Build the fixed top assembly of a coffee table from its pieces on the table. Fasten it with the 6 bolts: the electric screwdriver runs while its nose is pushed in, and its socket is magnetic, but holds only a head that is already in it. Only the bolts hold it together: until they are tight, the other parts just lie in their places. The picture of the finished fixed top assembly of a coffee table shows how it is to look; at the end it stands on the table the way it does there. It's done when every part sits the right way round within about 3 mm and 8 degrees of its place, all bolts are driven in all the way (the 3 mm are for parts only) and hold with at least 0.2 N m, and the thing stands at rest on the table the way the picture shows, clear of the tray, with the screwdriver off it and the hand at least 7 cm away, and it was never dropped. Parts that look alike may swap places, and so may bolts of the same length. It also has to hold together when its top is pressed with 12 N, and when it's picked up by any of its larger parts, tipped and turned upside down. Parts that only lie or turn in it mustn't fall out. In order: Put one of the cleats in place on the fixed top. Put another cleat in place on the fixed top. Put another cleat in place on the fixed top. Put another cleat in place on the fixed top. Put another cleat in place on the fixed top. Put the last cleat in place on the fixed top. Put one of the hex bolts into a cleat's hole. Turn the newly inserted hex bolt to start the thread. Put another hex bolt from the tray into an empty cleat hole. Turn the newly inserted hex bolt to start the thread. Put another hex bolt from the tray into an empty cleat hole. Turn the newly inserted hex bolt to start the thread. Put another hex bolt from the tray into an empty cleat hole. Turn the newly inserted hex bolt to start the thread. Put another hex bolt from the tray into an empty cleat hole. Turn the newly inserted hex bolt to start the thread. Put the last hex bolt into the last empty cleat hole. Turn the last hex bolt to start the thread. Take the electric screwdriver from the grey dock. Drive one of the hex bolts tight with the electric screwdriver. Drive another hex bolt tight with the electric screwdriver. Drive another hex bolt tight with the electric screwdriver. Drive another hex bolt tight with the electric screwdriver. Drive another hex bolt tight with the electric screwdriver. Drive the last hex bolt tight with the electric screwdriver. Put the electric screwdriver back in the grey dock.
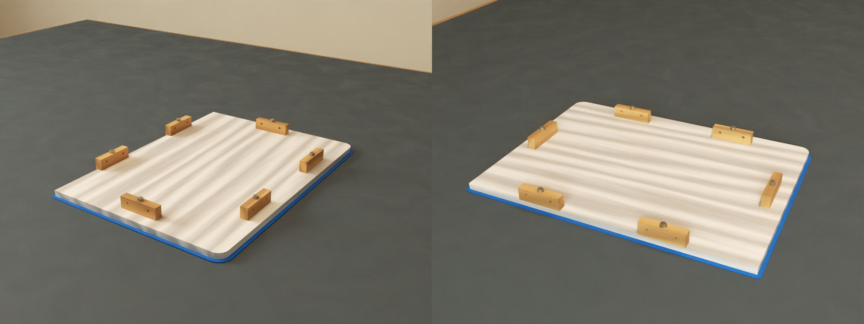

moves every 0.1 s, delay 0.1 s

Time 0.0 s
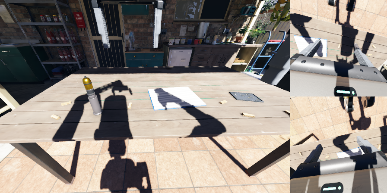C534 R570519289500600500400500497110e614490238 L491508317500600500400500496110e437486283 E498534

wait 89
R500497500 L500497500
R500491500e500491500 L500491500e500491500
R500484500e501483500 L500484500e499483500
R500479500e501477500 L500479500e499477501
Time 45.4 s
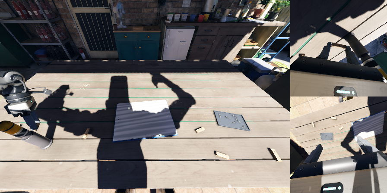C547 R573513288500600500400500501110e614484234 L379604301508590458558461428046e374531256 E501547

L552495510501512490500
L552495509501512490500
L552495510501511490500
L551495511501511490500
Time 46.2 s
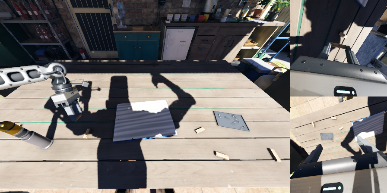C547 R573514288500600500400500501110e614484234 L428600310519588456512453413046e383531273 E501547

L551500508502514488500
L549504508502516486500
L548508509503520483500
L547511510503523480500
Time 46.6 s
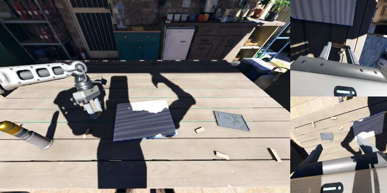C547 R573514288500600501400500501110e614484234 L447602314525585453482456412046e392535284 E501547

L548513511504523479500
L549513511505523478500e532518521
L549514509505523477500
L547514509506522478500
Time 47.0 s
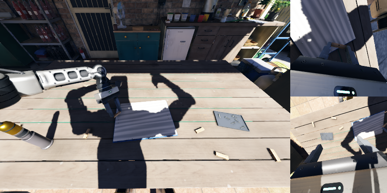C547 R573515288500600501400500501110e615484234 L468609318535578447441475424046e406545294 E501547

L544513509506520479500
L536510508505515483500
L523508504504510489500
L511507502503505494500
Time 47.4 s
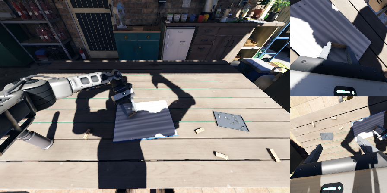C547 R573515288500600500400500501110e615484234 L484613321540572444420497439046e419552298 E501547

L503507501
L500507500
L500506501500500500500
hold
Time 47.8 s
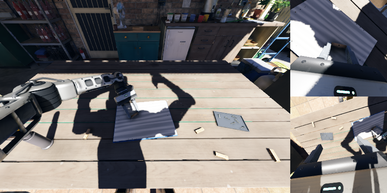C547 R573515288500600500400500501110e615484234 L485616322541572444420500441046e421554298 E501547

hold
hold
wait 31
L500500500500500500518
hold
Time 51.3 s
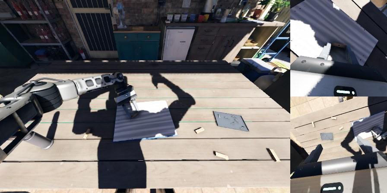C547 R573515288500600500400500501110e615484234 L484616322541572444420500441046e421554298 E501547

hold
hold
L501500500501500501500
L501499499505500504500
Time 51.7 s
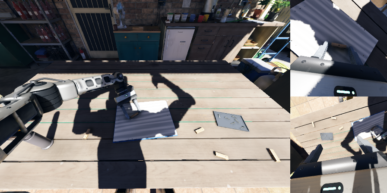C547 R573515288500600500400500501110e615484234 L485617322541572444420500441064e421554298 E501547

L501496498511500508500
L502492496518500513500
L502491496520500514500e489472504
L502493497515500510500
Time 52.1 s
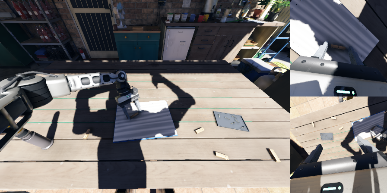C547 R573514288500600500400500501110e615484234 L485614321527589463420500441064e416545299 E501547

L501497499508500506500
hold
L500500500
hold
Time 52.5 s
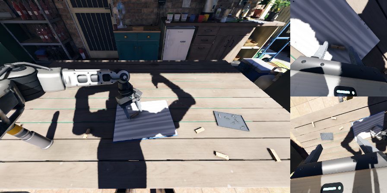C547 R573514288500600500400500501110e614484234 L486613320522593470420500441064e415542299 E501547

hold
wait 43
L500502500
L500507501
L500510501500499500500
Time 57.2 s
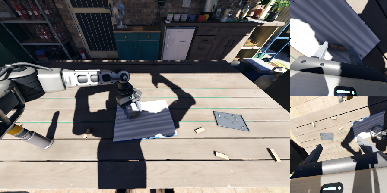C547 R573514288500600501400500501110e614484234 L486614320522593470420500441064e416543299 E501547

L501509500
L501507499
L500505500
L499504500500500500488
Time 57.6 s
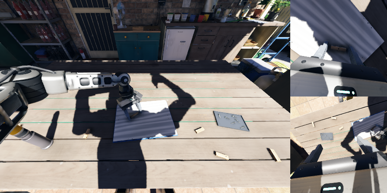C547 R573514288500600500400500501110e614484234 L486617320522593470420500440064e416544299 E501547

L500504500
hold
hold
L499503500500500501494
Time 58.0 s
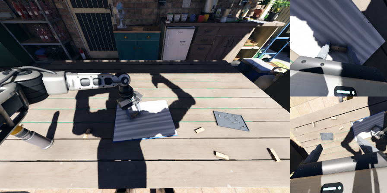C547 R573514288500600501400500501110e615484234 L486617321523593470420500440052e416544299 E501547

hold
hold
L500503499500500500490
hold
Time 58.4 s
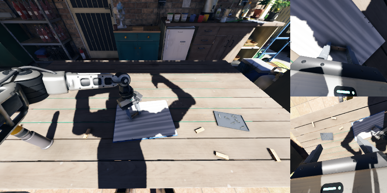C547 R573514288500600501400500501110e614484234 L486617321522593470420500440047e416544299 E501547

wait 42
L499502500
L499496501500501500500
L498490504500503500500
L497488513500509501500
L494491521501516501500
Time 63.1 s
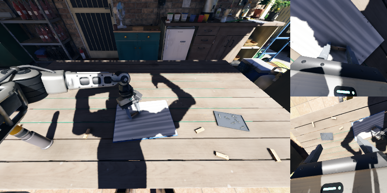C547 R573514288500600501400500501110e615484234 L485615322521593469418500443046e418543300 E501547

L492495527500522500500
L489497530500525500500
L490498527500523500500
L491499523500520500500
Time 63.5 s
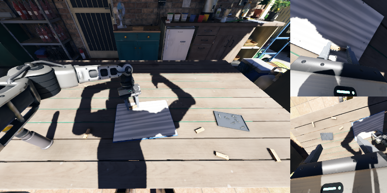C547 R573514288500600501400500501110e614484234 L481612335509593464403500477046e429543304 E501547

L493502515499513500500
L497505508500506501500
L499506503500503501500
L499505501500501500500
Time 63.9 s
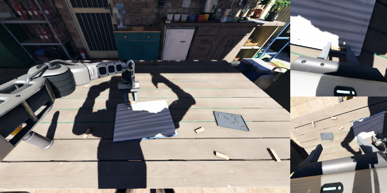C547 R573514288500600501400500501110e614484234 L479614340503592462401499490046e436544305 E501547

L500503500
hold
hold
hold
hold
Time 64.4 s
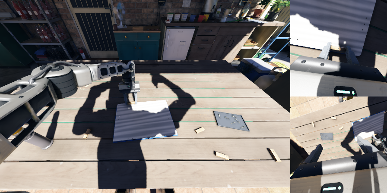C547 R573514288500600500400500501110e614484234 L479614340504592462401500489046e436544305 E501547

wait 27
L500502499
L499504499
L499505500
L500504500
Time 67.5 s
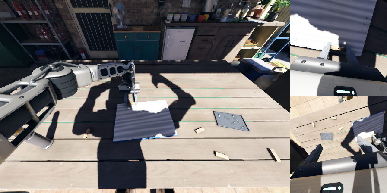C547 R573514288500600500400500501110e615484234 L479616339504592462401500489046e436545304 E501547

L501503500
L500502500
L500502500
L500502500
